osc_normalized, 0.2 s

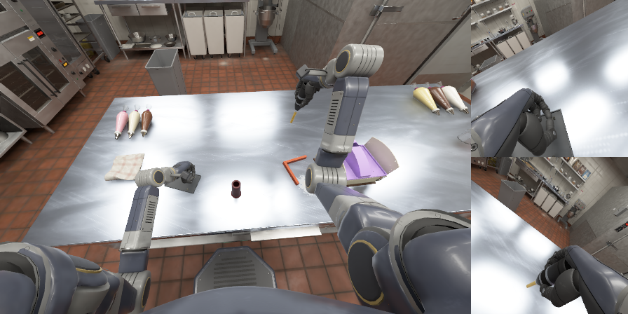R 603 -288 330, 14 0 -99, 99 0 14, 27, tips 15 27 124, 23 69 125, 6 69 124, -10 43 56, -22 41 51. L 482 165 23, -3 -27 -96, -98 17 -2, 0, tips 18 -38 106, 20 -51 108, 6 -44 65, -10 -42 57, -22 -41 52. Base. Camera 107 -7 675, 59 -4 -80, -7 -100 0

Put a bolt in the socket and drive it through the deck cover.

[0.012, 0.229, -0.022, -0.007, 0.030, -0.001, 0.73, 0.000, 0.000, 0.000, 0.000, 0.000, 0.000, 0.000, 0.000, 0.000, 0.000, 0.000, 0.000, 0.000, 0.000, 0.000, 0.071, -0.053, 0.151, -0.366, 0.068, 0.091, 1.00, 0.000, 0.000, 0.000, 0.000, 0.000, 0.000, 0.000, 0.000, 0.000, 0.000, 0.000, 0.000, 0.000, 0.000, 0.000, 0.000, 0.000, 0.000]
